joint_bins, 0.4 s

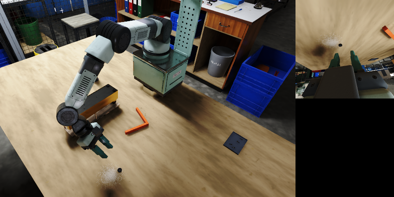R joints -13 70 -5 64 43 66 52, 548 196 95, -27 52 -81, -91 -41 4, 36. Camera 754 585 790, -55 -48 -68, -69 72 4

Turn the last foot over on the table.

127 168 144 80 132 145 122 98
